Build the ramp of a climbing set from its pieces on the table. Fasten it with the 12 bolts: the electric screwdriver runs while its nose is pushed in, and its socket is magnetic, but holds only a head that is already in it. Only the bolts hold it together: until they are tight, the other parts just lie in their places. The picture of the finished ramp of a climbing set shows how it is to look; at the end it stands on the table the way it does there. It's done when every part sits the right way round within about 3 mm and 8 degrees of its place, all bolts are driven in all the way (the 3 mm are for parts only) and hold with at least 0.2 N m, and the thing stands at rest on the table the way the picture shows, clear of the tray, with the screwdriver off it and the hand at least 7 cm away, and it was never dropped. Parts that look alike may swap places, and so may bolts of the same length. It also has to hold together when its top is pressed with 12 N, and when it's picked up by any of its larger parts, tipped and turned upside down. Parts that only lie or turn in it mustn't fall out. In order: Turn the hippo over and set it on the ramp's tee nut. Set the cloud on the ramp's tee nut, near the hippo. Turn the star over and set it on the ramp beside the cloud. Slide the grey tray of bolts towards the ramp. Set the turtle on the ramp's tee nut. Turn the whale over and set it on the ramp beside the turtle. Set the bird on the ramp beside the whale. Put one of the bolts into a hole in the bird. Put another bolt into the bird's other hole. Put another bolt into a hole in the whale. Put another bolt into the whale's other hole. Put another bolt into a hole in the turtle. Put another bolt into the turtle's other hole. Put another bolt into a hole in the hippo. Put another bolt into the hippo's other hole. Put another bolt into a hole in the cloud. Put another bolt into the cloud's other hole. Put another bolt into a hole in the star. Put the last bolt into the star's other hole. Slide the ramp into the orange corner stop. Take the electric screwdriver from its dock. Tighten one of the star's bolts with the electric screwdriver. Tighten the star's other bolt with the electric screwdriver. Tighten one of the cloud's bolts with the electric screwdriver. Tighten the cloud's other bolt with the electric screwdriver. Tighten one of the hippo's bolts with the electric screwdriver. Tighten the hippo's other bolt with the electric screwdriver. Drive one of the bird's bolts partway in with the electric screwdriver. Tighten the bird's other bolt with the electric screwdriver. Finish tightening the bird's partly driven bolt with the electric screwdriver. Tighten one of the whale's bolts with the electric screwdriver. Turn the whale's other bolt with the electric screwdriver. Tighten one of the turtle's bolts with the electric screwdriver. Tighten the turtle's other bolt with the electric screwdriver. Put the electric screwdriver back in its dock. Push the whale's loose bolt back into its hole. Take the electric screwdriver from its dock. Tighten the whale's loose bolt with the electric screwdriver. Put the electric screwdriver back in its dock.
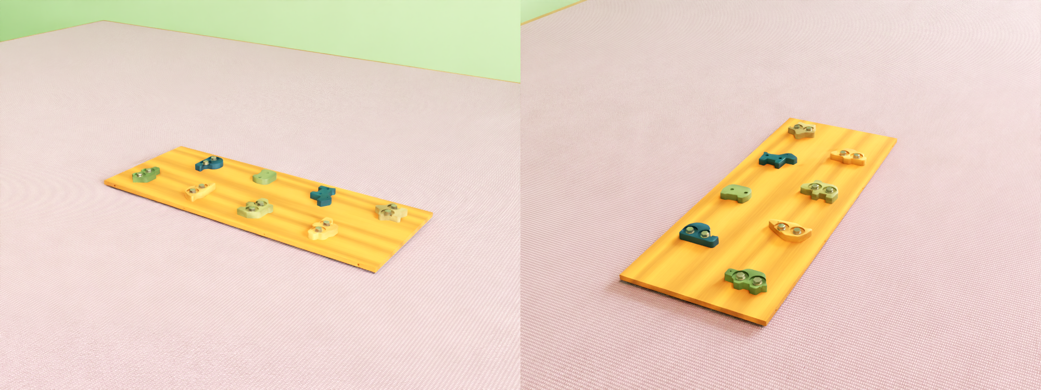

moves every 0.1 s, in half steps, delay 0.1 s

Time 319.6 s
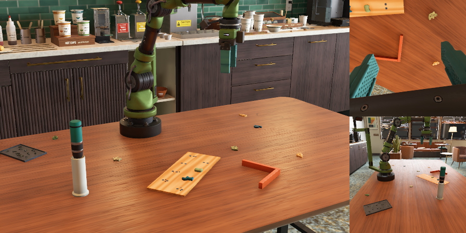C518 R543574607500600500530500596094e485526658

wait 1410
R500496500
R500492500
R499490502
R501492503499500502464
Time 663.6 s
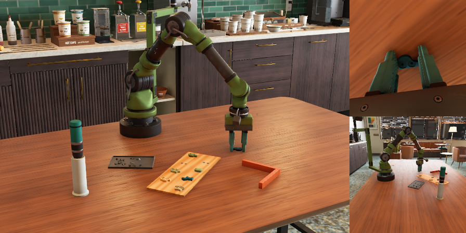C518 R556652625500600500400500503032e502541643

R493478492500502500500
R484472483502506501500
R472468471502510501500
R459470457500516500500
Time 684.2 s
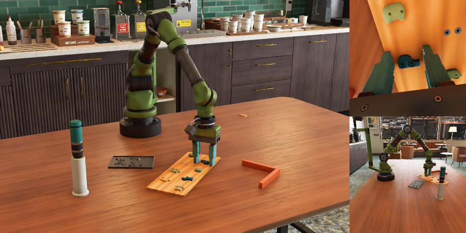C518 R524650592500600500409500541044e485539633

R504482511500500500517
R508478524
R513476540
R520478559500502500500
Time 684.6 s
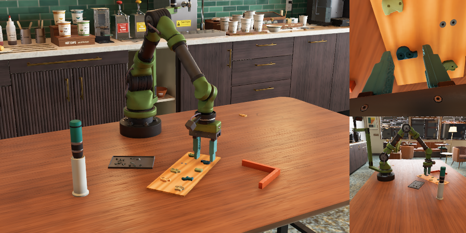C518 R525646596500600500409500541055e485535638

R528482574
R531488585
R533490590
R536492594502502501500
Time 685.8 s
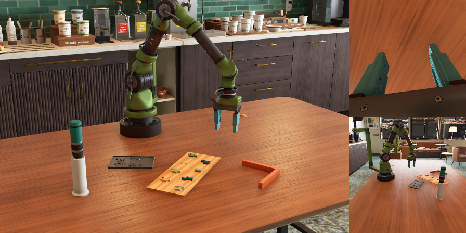C518 R549641651500600499410500545061e493529660

R525502597500502500500
R526502600
R525498597
R526500596501502498500
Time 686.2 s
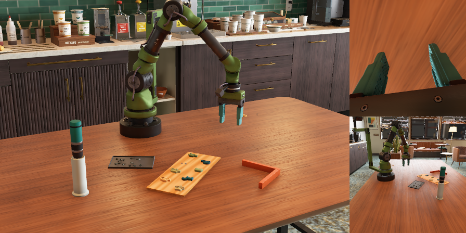C518 R555641675500600499411500546061e499530669

R527502594
R527504594502502501500
R531504594
R533506595
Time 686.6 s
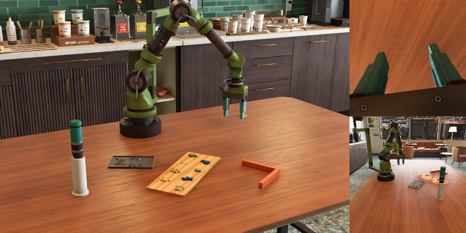C518 R560641693500600499412500547061e505533674

R532506597501502498500
R532506597
R531506594500502500500
R529510581500502500500
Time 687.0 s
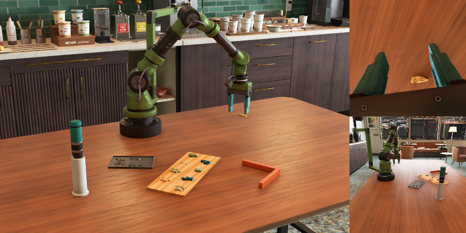C518 R568643715500600499412500548061e513539683

R524514568
R518516549
R513516533
R507512517
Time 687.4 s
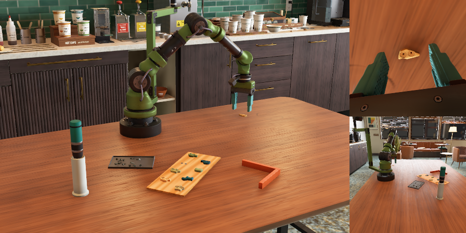C518 R573646730499600499413500549061e520547693

R502508505
R500506500
hold
hold
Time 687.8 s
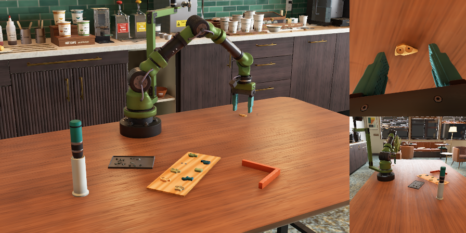C518 R574647732500600499413500549061e521548693

hold
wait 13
R500500500500502500496
R502506501
R504512500
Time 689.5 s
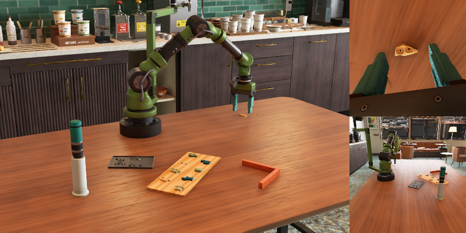C518 R574648732500600500413500550061e521548693

R504514500
R502514501500498500496
R500514500
R500512500501500498496
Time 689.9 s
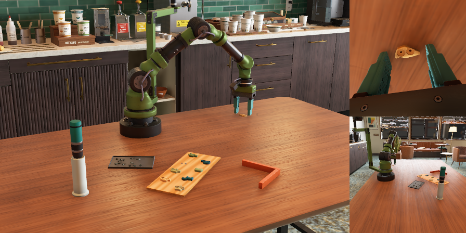C518 R575651732500600500413500549053e522550694

R500510500
R500508500
hold
R500500500500500500496
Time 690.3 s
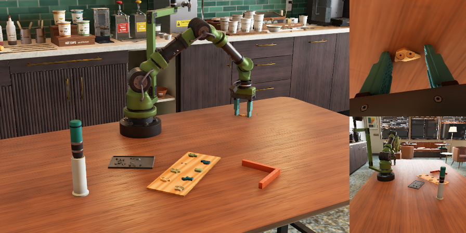C518 R575653732500600500413500549049e523551694

hold
R503502499500500500496
hold
R500500500500500500496
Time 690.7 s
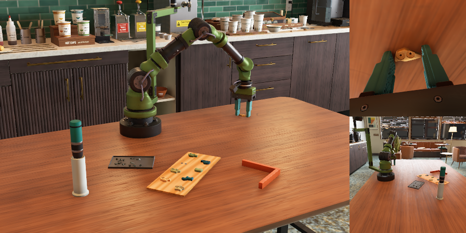C518 R575653732500600500413500549040e523551694

hold
R500500500500500500496
hold
R500500500500500500496
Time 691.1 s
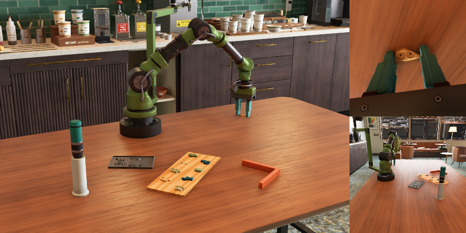C518 R575653732500600500413500549037e523551694

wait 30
R500498500
R500494500
R498486495500502500500
R495480488500506500500
R489476477499514502500
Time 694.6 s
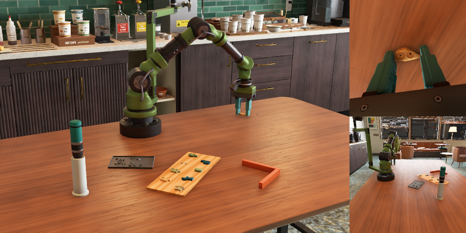C518 R574651731500600500413500550037e522550693

R483476462498522504500
R475478443496532503500
R466482425496542504500
R460488413497548505500
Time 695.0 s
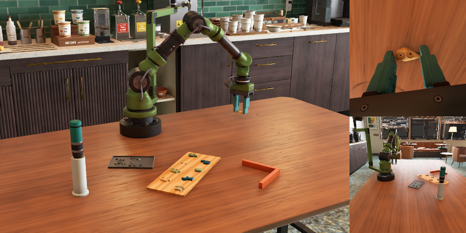C518 R569645719498600498428500570037e515542688

R459492408497552505500
R460494406496554504500
R461492407496556504500
R464494406496558504500
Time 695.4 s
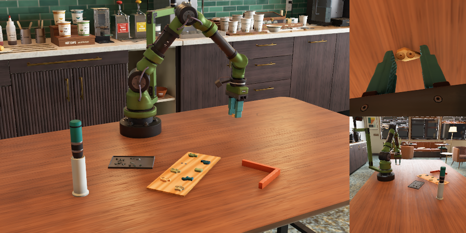C518 R560644698494600498463500593037e507534681

R468496403496558504500
R474496400496558503500
R479496398496558503500
R484496398496558503500
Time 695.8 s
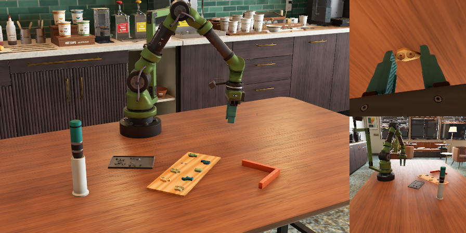C518 R554643676491600499507502600037e502531675

R484498398496556503500
R481500399496554500500
R477502399496554500500
R472500399496552500500
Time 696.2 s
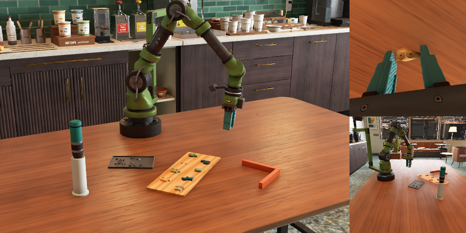C518 R549643654490599501547504588037e501531669

R469500402498552499500
R462498405496552498500
R456498409496552498500
R451496415496552498500
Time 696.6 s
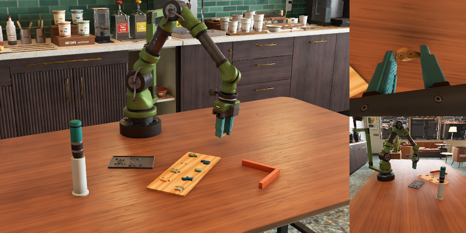C518 R542642635491600502575505566037e499531664

R446496420496552498500
R441500421496554498500
R435502423496554498500
R433504424496556498500
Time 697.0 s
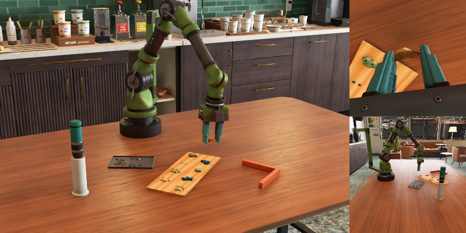C518 R529642617494600503595505530037e496530659

R432504426495560497500
R435504428495560497500
R438506431496556496500
R448510438496548496500
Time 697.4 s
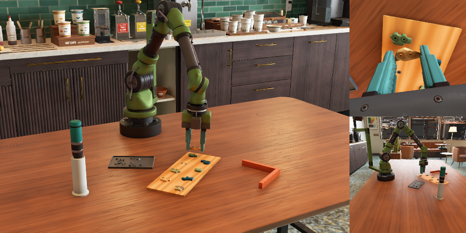C518 R513643599498600502598502481037e494532651

R460514446496540498500
R475516461498528499500
R487516478498516499500
R494512490498508499500
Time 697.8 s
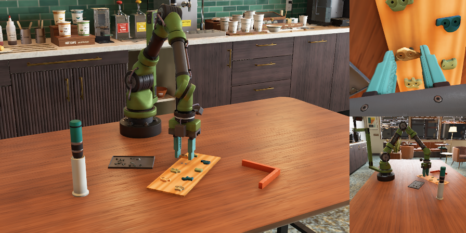C518 R506647591500600501591500459037e495535646

R497508496
R501506498
hold
R500500500
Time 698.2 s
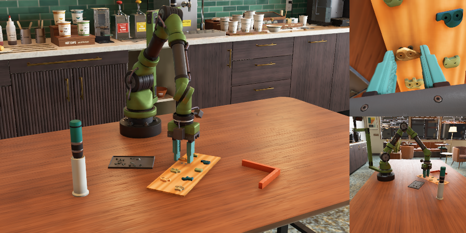C518 R506648590500600501591500458037e495536645

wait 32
R500504500
R500508500
R500510500
R500508500
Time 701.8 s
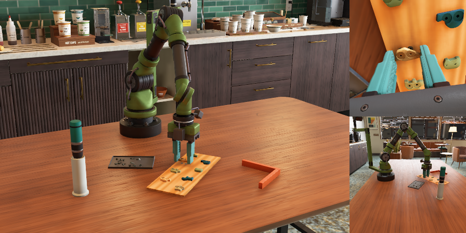C518 R506649590500600501591500458037e495536644

R499508502
R500508500
R500506500
R500504500
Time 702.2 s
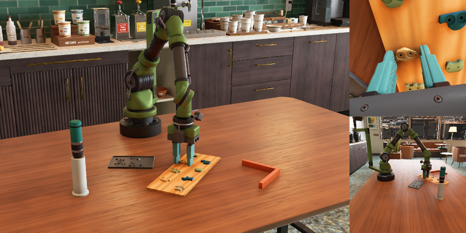C518 R506651590500600501591500458037e496537643

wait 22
R500500500
R500498500
hold
R500500500500502500514
R500500500500502500512
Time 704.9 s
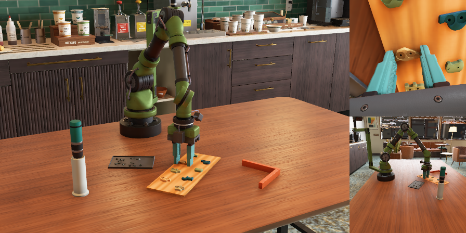C518 R506651590500600501591500458037e496537643

hold
hold
hold
hold
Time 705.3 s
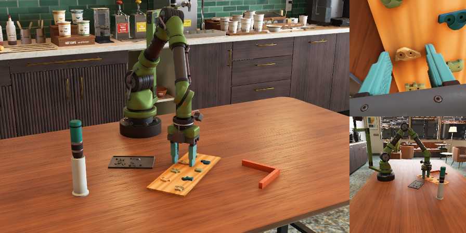C518 R506651590500600501591500457049e496537644

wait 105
R500496500
R500492500
R497486501500504500500
R493480501500512500496
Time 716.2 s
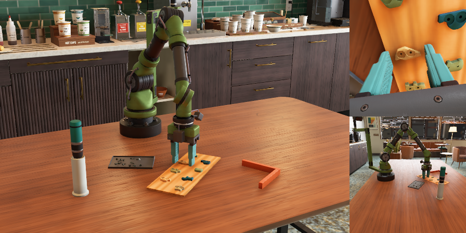C518 R506649590500600501590500457049e495536644

R480476504499524502500
R468474506499538502500
R454476508499554502496
R444480510499568502496
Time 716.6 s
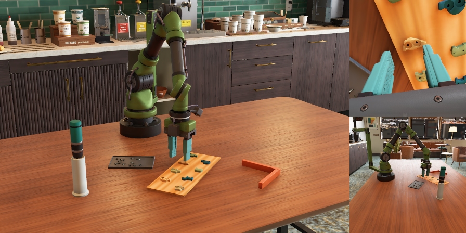C518 R500644591499600500578500438043e493533649

R438486512498576504496
R435490514498580504496
R433494518499580502496
R432496520499580502496
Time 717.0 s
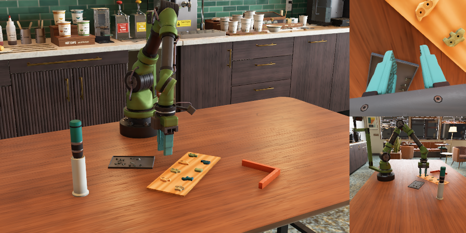C518 R487641595497600500531501405035e491530652

R437500518499574502496
R445506517499566502496
R456512516500552500496
R471512513500536500496
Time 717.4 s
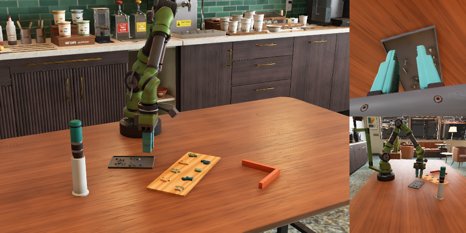C518 R474642599497600501478500403027e491530652

R484510505500522500496
R493510501500510500496
hold
hold
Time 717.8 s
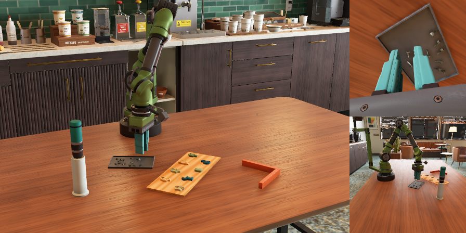C518 R471644600498600501464500407021e491531651

R500500500
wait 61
R500504500499500502490
R499512502499502502500
R499516502500504500500
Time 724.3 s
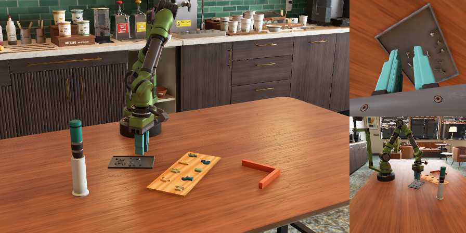C518 R471644600497600501464500407021e492531651

R499516502
R499516502500502500500
R500516500500504500500
R500514500
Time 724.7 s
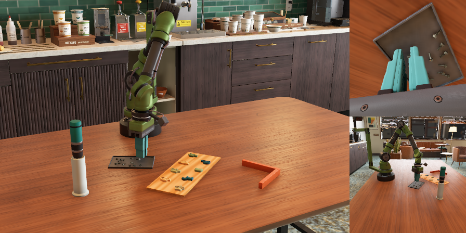C518 R470648601497600501462500408011e493533648

R498512499
R498512499
R500510500
R500508500
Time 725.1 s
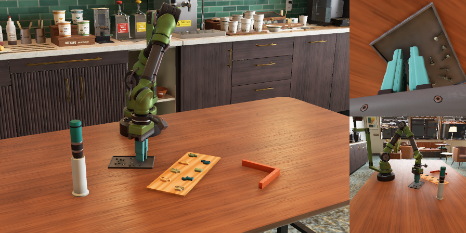C518 R470651600497600501461500408011e494535646

hold
R500502500
hold
R500504500500500500489
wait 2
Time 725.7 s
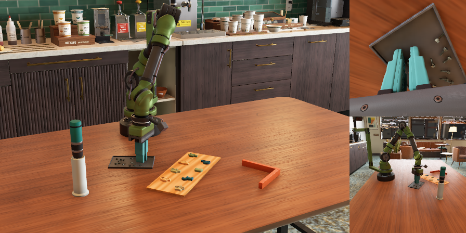C518 R470652601497600501461500408010e494535645

hold
hold
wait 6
Re522510500
hold
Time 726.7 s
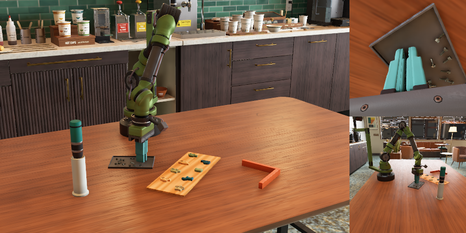C518 R470652601498600501461500408006e495535645

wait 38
R500500500
R500496500
R500488500502496501500
R503482499504490502500
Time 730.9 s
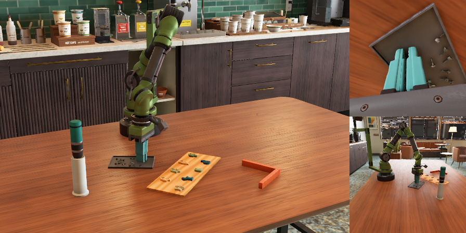C518 R470651601497600501461500408006e496535646

R507478499505480503500
R511478496509468504500
R513482496514454507500
R516486495520442510500
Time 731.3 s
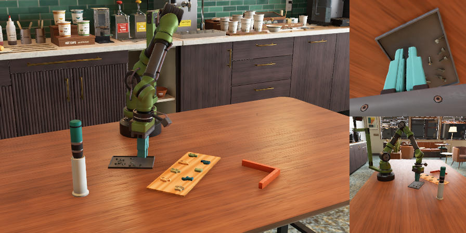C518 R472646600494600506480504402006e496535648

R517490493521436511500
R517492493522434509500
R516492495524432510500
R518492495524432510500
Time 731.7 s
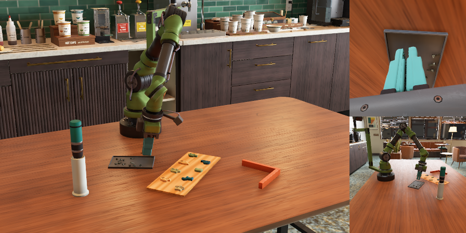C518 R475644599482597515521519404006e499536647

R521492495526432511500
R520494492528432512500
R521494493528432512500
R521496495530434512500
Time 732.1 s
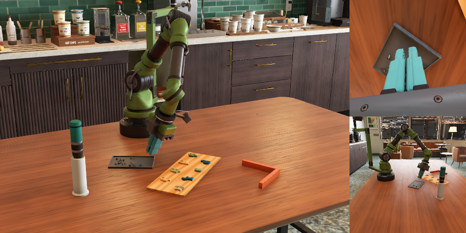C518 R480642597463591520567541438006e503540645

R521496495531434513500
R521494495531434513500
R521494495531434513500
R523496494532434516500
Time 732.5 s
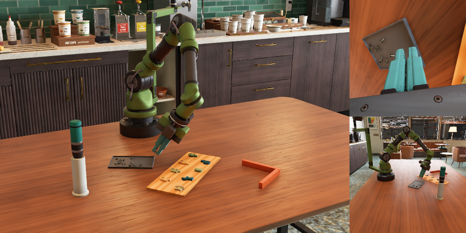C518 R484641596447583518581556482006e507543645

R523496494533436519500
R521496495535436520500
R518496495534436521500
R519496498533438523500
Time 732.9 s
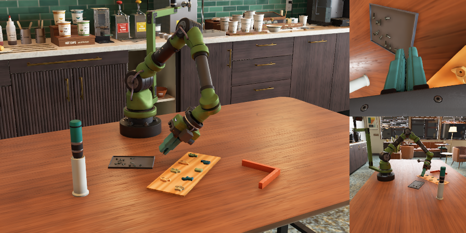C518 R489640594430571507568563536006e512547646

R521496499535438524500
R521496499534440526500
R521498499535440529500
R521496497534440530500
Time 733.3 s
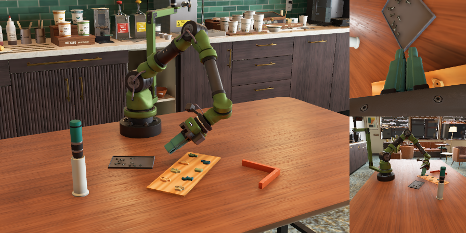C518 R494639594419556485523555580006e518550652

R521496497533440532500
R521498497532442534500
R521500495529444537500
R523500494526444538500
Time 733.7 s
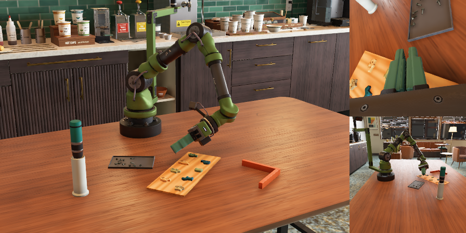C518 R498639593418544463478535591006e521552656

R522504495523450534500
R518510495520460528500
R513514497516470521500
R508514497511480514500
